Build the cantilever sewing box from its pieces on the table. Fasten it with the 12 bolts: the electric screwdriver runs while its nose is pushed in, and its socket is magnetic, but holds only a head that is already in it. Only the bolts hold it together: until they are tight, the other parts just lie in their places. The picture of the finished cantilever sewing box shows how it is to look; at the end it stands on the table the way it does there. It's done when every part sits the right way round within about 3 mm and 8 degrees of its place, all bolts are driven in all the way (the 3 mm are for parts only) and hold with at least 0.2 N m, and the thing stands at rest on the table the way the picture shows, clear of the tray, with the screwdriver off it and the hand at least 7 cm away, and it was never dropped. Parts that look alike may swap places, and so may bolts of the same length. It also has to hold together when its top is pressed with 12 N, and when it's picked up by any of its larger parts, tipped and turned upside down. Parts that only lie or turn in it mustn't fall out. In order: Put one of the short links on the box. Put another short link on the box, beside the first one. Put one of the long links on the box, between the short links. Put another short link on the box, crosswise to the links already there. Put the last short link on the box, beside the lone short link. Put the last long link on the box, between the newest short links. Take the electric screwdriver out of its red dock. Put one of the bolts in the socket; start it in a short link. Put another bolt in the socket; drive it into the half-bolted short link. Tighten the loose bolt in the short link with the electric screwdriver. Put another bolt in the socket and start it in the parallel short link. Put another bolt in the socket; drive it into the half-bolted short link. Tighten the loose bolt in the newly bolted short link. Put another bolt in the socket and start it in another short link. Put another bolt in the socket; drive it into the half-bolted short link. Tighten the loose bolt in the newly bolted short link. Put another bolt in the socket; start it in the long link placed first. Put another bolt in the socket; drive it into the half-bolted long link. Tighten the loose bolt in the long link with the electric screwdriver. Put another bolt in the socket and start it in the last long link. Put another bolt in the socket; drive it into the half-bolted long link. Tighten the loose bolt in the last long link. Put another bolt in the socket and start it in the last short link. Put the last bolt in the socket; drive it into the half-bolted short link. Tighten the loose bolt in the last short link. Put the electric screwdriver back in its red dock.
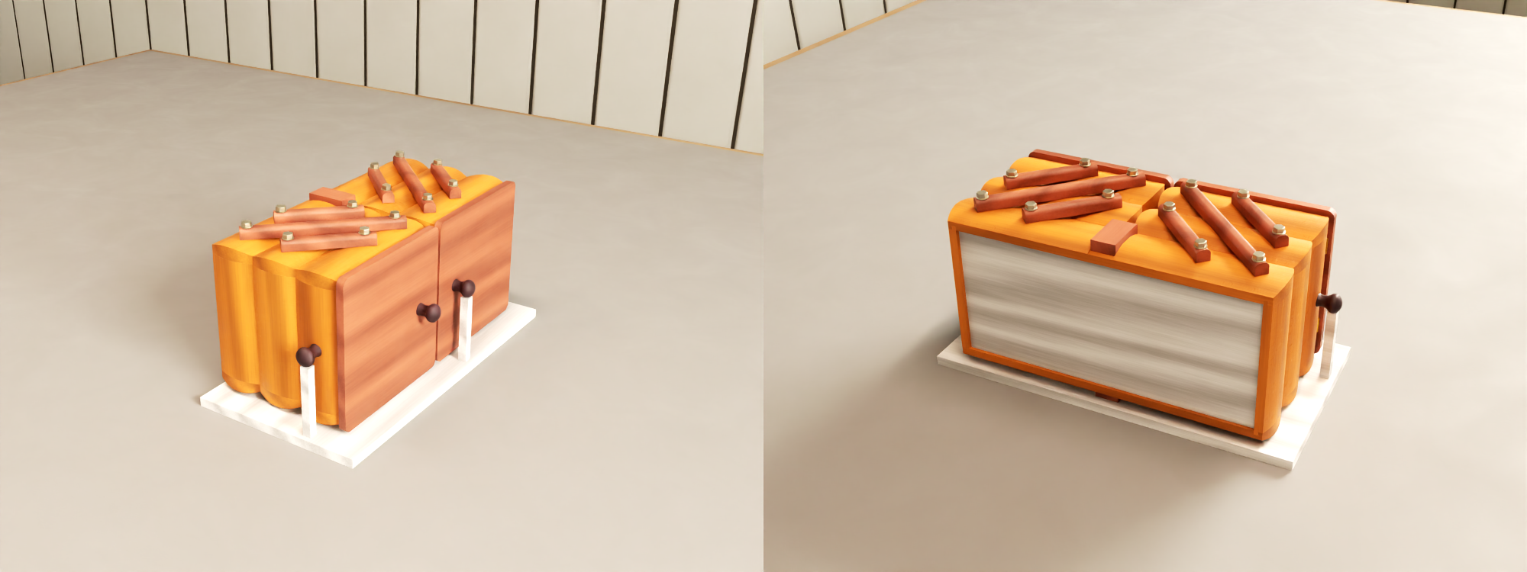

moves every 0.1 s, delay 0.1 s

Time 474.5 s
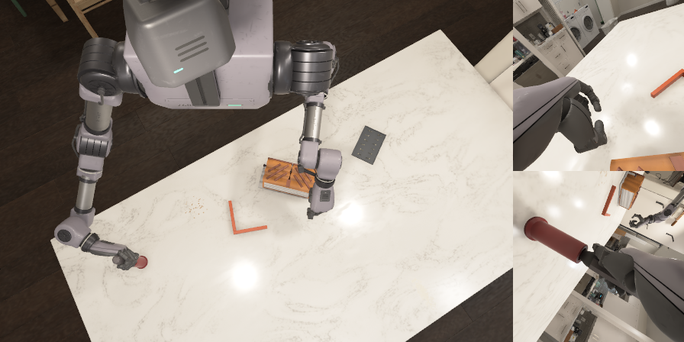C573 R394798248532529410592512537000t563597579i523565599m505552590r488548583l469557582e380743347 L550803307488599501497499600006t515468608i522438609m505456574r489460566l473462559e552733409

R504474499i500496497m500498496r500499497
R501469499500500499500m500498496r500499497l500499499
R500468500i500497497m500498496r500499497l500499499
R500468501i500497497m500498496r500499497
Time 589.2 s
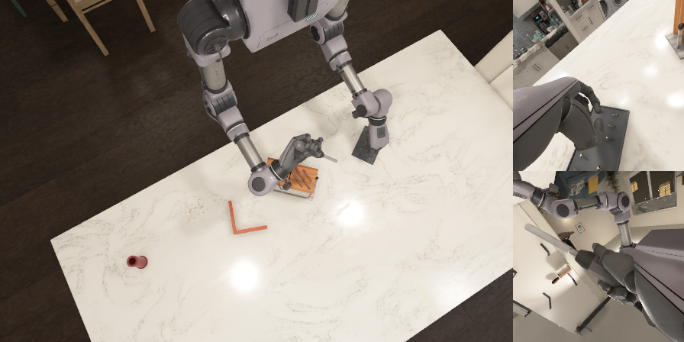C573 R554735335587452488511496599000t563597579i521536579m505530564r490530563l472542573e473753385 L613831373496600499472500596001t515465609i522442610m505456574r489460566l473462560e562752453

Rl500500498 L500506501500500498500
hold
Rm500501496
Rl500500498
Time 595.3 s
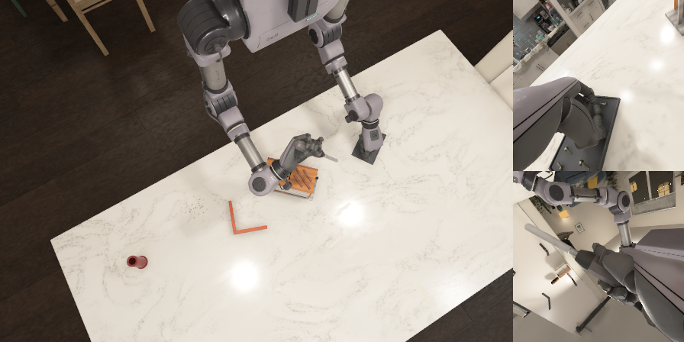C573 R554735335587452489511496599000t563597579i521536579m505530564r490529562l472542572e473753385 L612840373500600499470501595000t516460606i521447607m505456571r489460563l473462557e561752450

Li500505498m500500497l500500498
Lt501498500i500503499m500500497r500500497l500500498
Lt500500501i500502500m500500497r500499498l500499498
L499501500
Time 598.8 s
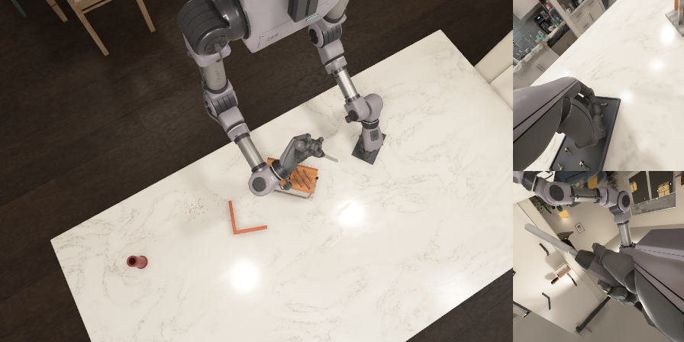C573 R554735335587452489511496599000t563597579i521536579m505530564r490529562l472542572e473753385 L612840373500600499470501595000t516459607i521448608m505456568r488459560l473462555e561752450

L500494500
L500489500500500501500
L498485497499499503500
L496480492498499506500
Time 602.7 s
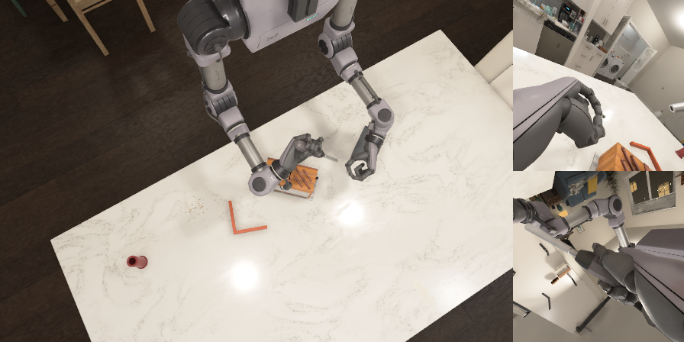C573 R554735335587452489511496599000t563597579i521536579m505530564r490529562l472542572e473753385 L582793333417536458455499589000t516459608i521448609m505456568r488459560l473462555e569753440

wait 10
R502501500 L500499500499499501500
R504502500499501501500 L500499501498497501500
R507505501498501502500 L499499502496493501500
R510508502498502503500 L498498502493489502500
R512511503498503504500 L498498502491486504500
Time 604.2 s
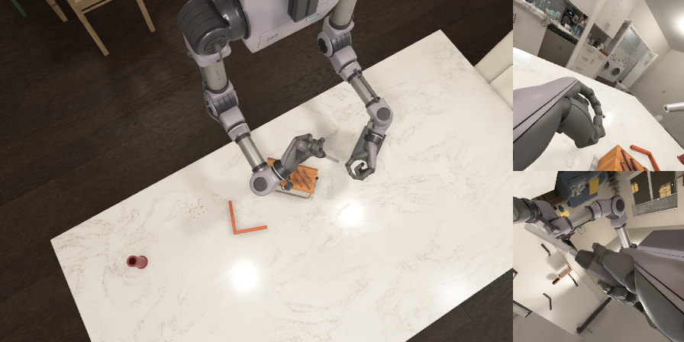C573 R556736336587453489512498599000t563597579i521536579m505530564r490529562l472542572e475753385 L582792333420533451448503586000t516459608i521448609m505456568r488459560l473462555e567753444

R514511503497503504500 L498499502490484504500
R515512503496503504500 L497499502489483504500
R516513502496503505500 L497498502489483504500
R516513503497503505500 L497498502490484504500
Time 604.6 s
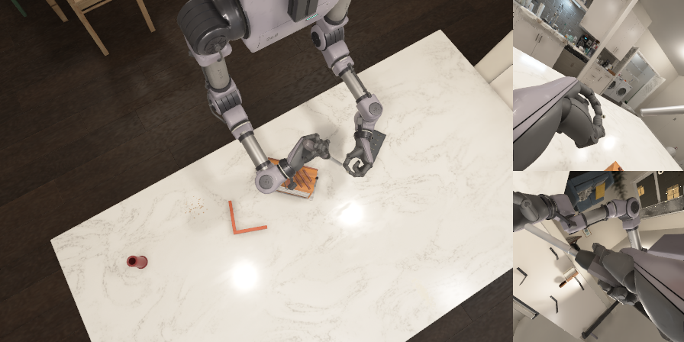C573 R562742337589457487516503599000t563597579i521536579m505530564r490529562l472542572e478753387 L582791333432520430430511571000t516459607i521448609m505456568r488459560l473462555e561752450

R516513503497503505500 L497499502491486504500
R514512503497503505500 L498499501493490503500
R513510502497502504500 L499499501495493501500
R510506502498502503500 L500499500
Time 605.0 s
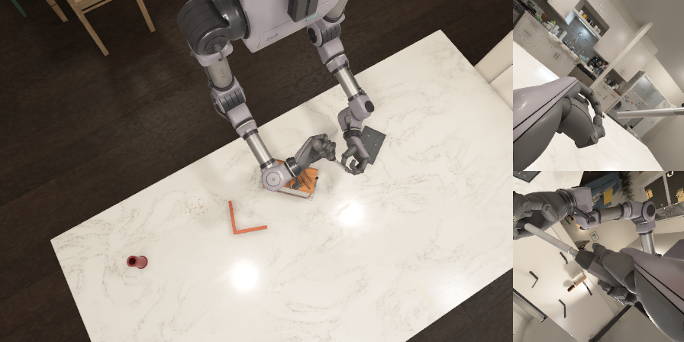C573 R568747338591461485520508598000t563597579i521536579m505530564r490529562l472542572e480753388 L581790333444510418419514557000t516459607i521448609m505456568r488459560l473462555e560752451

R508504501 L500500500499499501500
hold
R501500500500500501500 L500499500500500500500
hold
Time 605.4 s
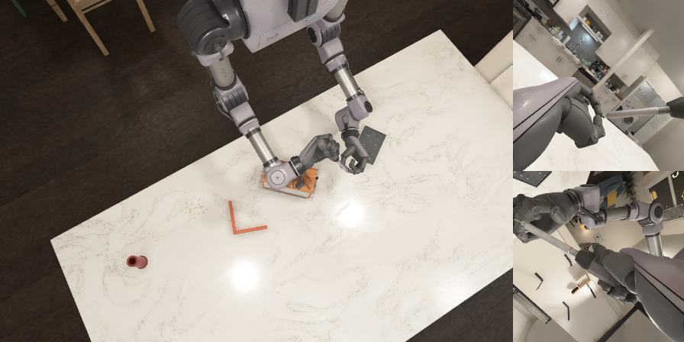C573 R571749339591463484521510597000t563597579i521536579m505530564r490529562l472542572e482752389 L581790333447507416417515554000t516459607i521448609m505456568r488459560l473462555e560752451

R500500500
hold
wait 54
L500500500500499501500
L499499500499496503500
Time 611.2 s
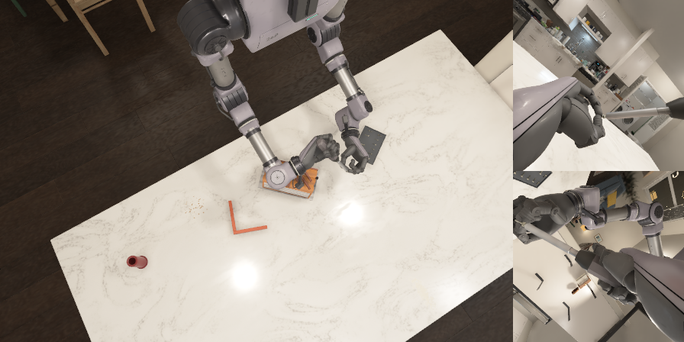C573 R571749339591463484521510597000t563597579i521536579m505530564r490529562l472542572e482752389 L581790333447508416417515554000t516459607i521448609m505456568r488459560l473462555e559752452

L498499501499495504500
L498499501
L500498500500499501500
L500498500
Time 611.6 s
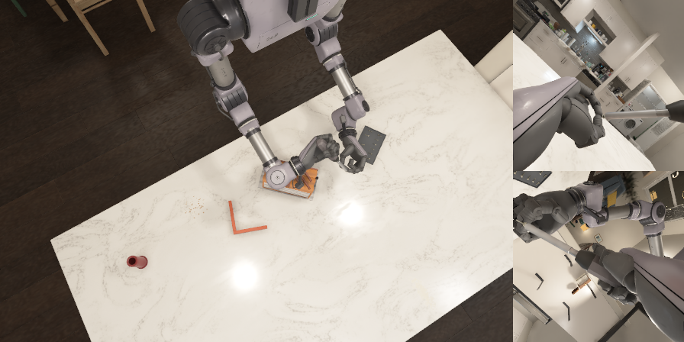C573 R571749339591463484521510597000t563597579i521536579m505530564r490529562l472542572e482752389 L581789334451505413414512549000t516459607i521448609m505456568r488459560l473462555e558751452

L499498500500499500500
L499499500499498500500
L499499499
L500498499501502500500
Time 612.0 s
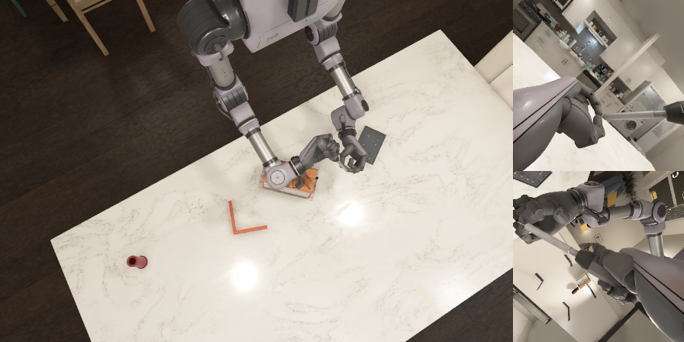C573 R571749339591463484521510597000t563597579i521536579m505530564r490529562l472542572e482752389 L581789334452504412413512548000t516459607i521448609m505456568r488459560l473462555e557751452

L500498500502504500500
L500499500501501500500
R500500500500500501500 L499500500499499500500
hold
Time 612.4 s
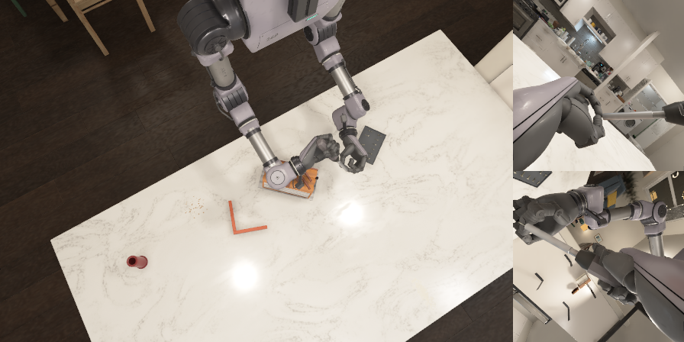C573 R571749339591463484521510597000t563597579i521536579m505530564r490529562l472542572e482752389 L581788333450505414414511550000t516459607i521448609m505456568r488459560l473462555e556751452

hold
hold
hold
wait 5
L501500500m500500499l500500499
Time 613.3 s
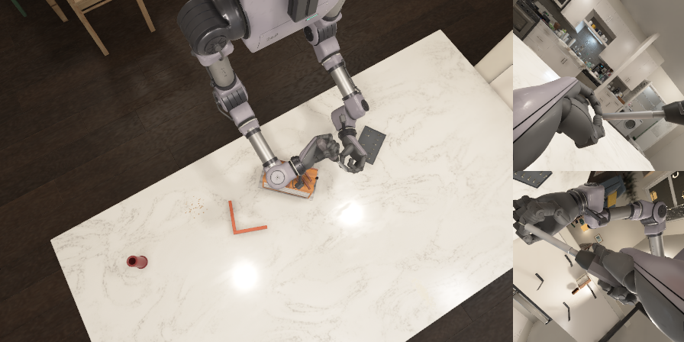C573 R571749339592463484521511597000t563597579i521536579m505530564r490529562l472542572e482752389 L580788333451505413414512549000t516459607i521448609m505456568r488459560l473462555e557751452

L501501500r500500499
Lt502498500i500503498m500500498l500499498
L500501500l500499499
R500499500 L500501500t501499500
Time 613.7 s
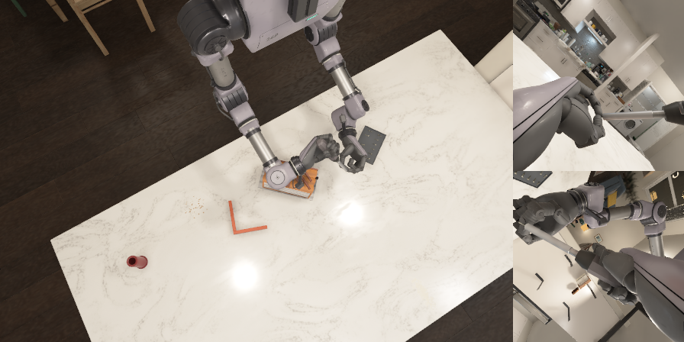C573 R571749339591463484521511597000t563597579i521536579m505530564r490529562l472542572e482752389 L581788333451505413414512549000t516459608i521448609m505456566r488459559l472461553e557751452

L501502500i500502499m500500501l500500501
L502502500r500500501
Rl500500498 L503502500m500500502l500501501
L502503500
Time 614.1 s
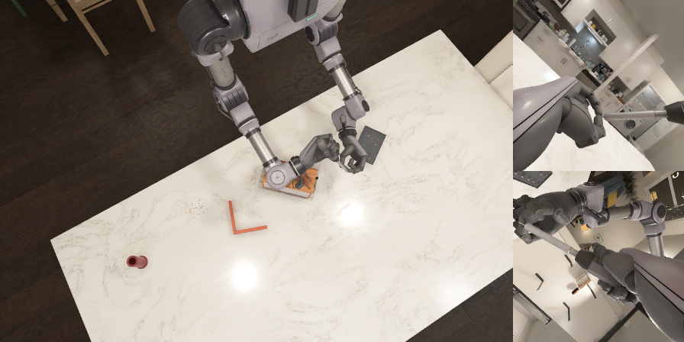C573 R571749339592463484521511597000t563597579i521536579m505530564r490529562l472542572e482752389 L581789333451505413414512549000t516460608i521448609m505456567r488459559l473461554e557751452

L502503499r500500501l500500501
Lm500500501l500500501
Rm500501496 L501501499
Li500501499
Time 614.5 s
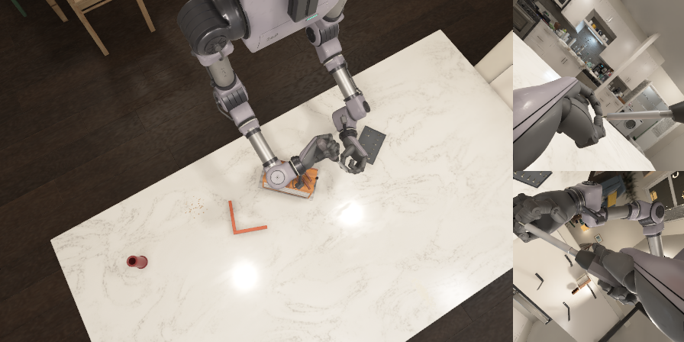C573 R571749339592463484521511597000t563597578i521536579m505530564r490529562l472542572e482752389 L582790333451505413414512549000t516460608i521448609m505456568r488459561l473461555e559752452

Li500502499
Rr500501496
hold
Lr500500501
Lt500498499i500501499
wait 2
Li500501500
hold
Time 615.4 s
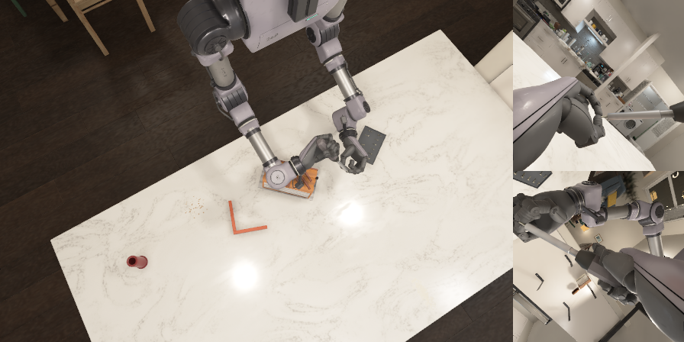C573 R571749339592463484521511597000t563597578i521536579m505530564r490529562l472541572e482752389 L582790333451505413414512549000t516459608i521448609m505456568r488459562l473461555e559752451

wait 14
L500501500m500500501l500500501
L501501501t500501500i500499500m500500503r500501502l500501502
L502501502t500503500i501497500m500500505r500501504l500501504
L504502505t500505501i501495501m500500505r500501504
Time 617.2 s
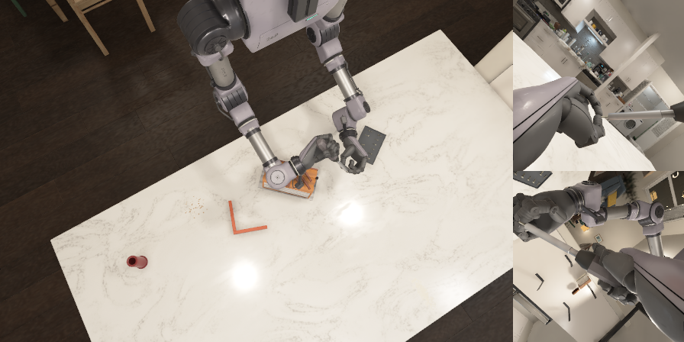C573 R571749339592463484521511597000t563597578i521535579m505530564r490529562l472541572e482752389 L582790334451505413414512549000t516459608i521448609m505456571r489460564l473462557e559752452

L506502507502502500500i500497501
L507500508504506499500i500498500m500500501
R498500499500500501500 L507498506507512497500t499500500i500500499
R494502498501501503500 L507496501511517496500t500499500i500501500
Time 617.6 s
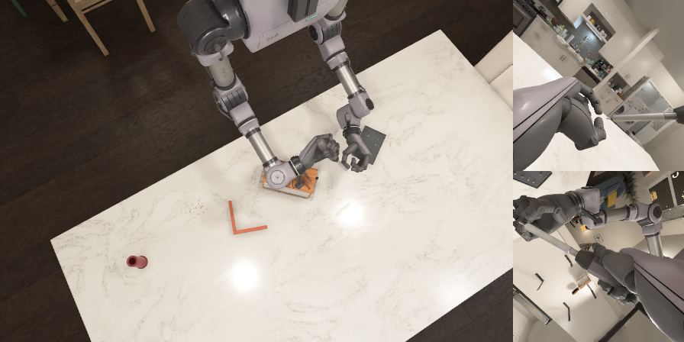C573 R571749339592463484521511597000t563597578i521535579m505530564r490529562l472541572e482752389 L584791336446508416417511555000t516463609i522444609m505456574r489460566l473462559e561752454

R486505497503503506500 L507495496514520496500t500501500i500499501
R476509494505506510500 L506495493516522496500t500501500
R468512491506508513500 L505496493517523495500t500502500i500498500
R461515489507510516500 L504496492518525495500
